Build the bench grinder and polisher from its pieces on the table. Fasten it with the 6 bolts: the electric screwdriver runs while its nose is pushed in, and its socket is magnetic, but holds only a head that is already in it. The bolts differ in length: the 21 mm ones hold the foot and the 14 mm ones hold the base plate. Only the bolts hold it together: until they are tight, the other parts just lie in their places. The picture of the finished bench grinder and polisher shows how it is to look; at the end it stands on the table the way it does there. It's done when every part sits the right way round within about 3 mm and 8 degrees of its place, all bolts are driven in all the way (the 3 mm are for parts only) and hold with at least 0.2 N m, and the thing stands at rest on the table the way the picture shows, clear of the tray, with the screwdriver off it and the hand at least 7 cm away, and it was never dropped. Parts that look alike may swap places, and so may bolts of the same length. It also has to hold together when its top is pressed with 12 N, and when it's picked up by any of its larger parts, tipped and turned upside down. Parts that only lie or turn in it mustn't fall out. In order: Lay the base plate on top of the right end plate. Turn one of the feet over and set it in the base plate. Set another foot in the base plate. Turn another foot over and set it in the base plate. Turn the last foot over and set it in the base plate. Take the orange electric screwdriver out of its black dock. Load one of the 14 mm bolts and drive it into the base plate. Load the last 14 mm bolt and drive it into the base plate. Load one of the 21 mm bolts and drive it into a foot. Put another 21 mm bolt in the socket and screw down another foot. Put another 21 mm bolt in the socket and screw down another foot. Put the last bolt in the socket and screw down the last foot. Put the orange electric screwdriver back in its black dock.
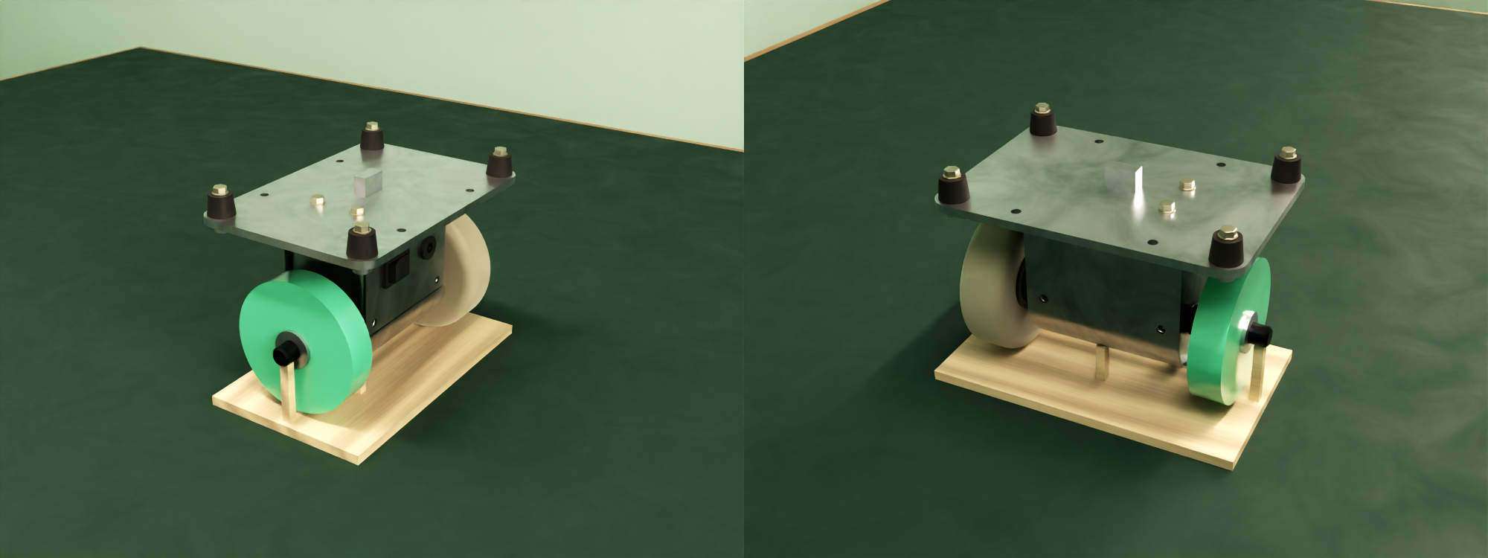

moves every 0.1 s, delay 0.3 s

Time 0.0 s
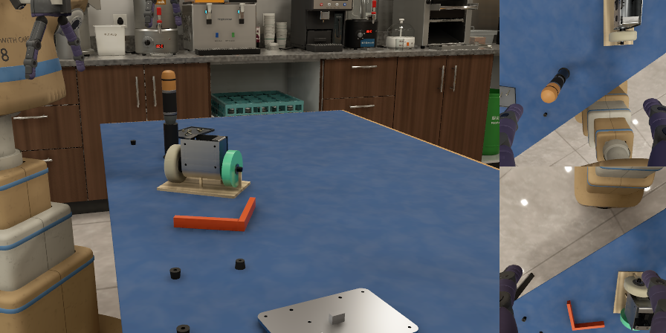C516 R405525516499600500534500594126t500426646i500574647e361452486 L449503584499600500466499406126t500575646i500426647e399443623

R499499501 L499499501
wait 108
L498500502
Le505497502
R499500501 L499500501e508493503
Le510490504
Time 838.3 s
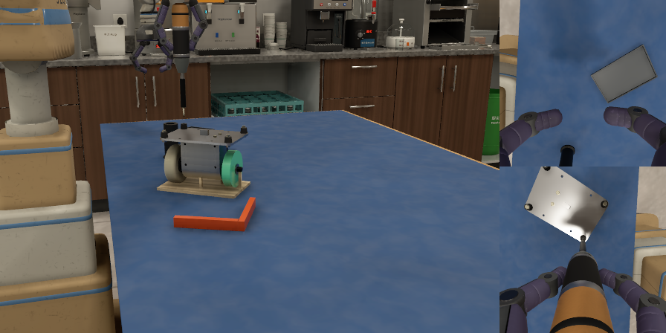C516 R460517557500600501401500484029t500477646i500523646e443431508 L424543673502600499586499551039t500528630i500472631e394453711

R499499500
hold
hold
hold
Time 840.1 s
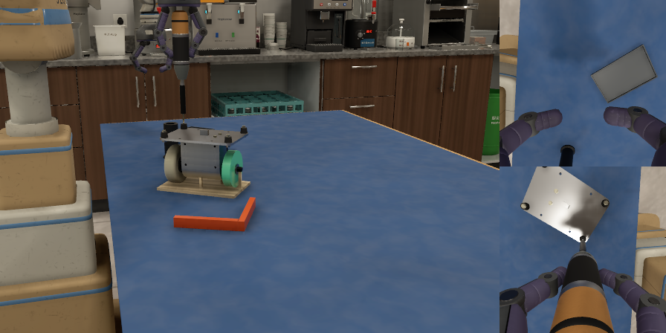C516 R460520557500600501401500484029t500477646i500523646e444433508 L424543673502600499586499551039t500528630i500472631e394453711

hold
R499499500
R498500500 L499499500
R499497500
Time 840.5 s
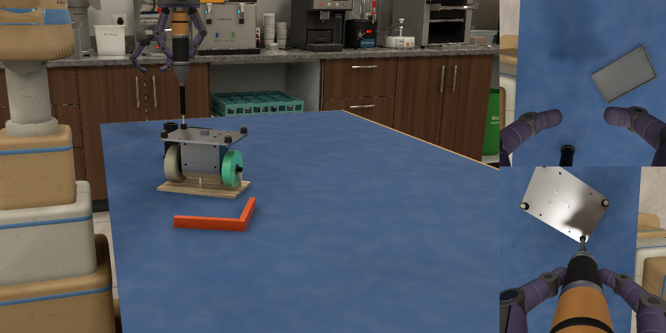C516 R460521557500600501401500484029t500477646i500523646e444433508 L424543673502600499586499551039t500528630i500472631e394453711

R499497499
hold
hold
hold
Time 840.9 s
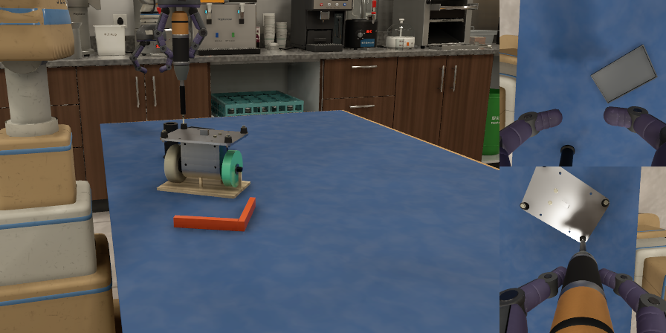C516 R460520557500600501401500484029t500477646i500523646e444433508 L424543673502600499586499551039t500528630i500472631e394453711

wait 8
R498496500
R499495500
hold
hold
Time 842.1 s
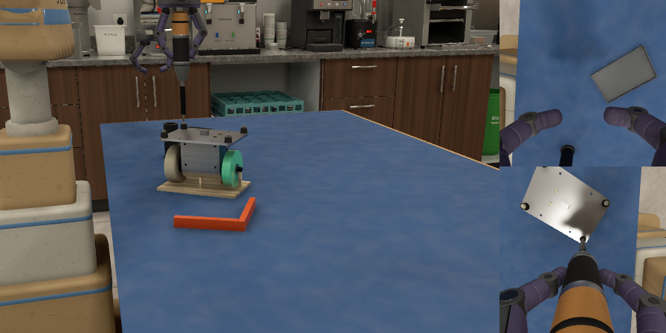C516 R460520557500600501401500484029t500477646i500523646e444433508 L424543673502600499586499551039t500528630i500472631e394453711

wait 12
R498499500
hold
hold
R499499500
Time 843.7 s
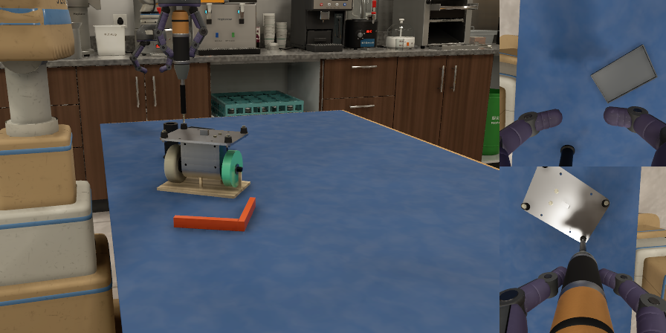C516 R460520557500600501401500484029t500477646i500523646e444433508 L424543673502600499586499551039t500528630i500472631e394453711

hold
R498499500
hold
R498499499
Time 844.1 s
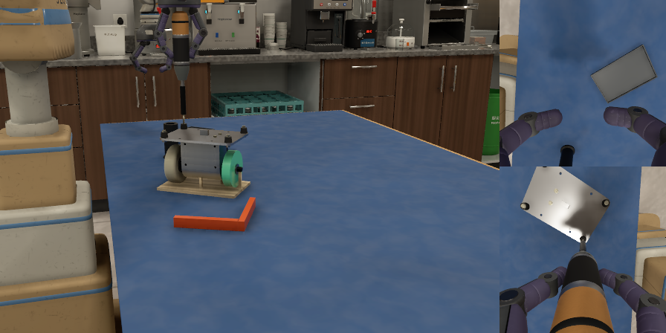C516 R460521557500600501401500484029t500477646i500523646e444433508 L424543673502600499586499551039t500528630i500472631e394453711

hold
R498500499
R498500500
R499501501
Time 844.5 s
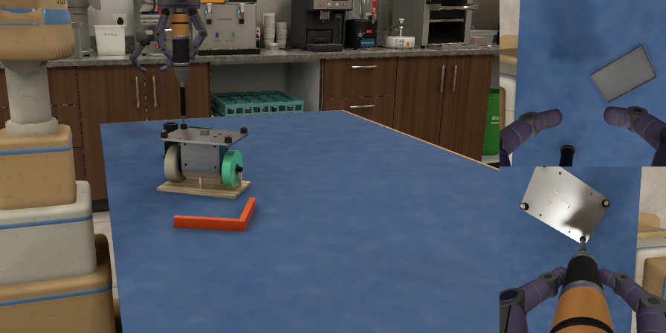C516 R460521557500600501401500484029t500477646i500523646e444434508 L424543673502600499586499551039t500528630i500472631e394453711

R499501501
R499501500
R498500500
R498499500
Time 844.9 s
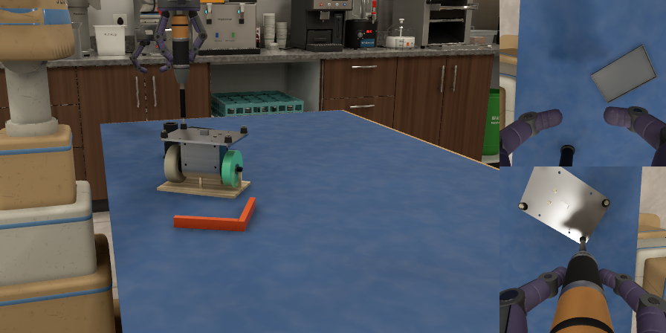C516 R460522557500600501401500484029t500477646i500523646e444434508 L424543673502600499586499551039t500528630i500472631e394453711

R498499500
R499499500
R499499500
R498499500
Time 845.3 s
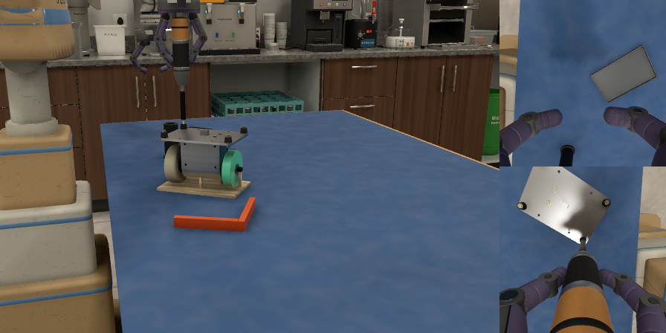C516 R460523557500600501401500484029t500477646i500523646e445435508 L424543673502600499586499551039t500528630i500472631e394453711

R498499500
R498499500
R498500499
R499497500
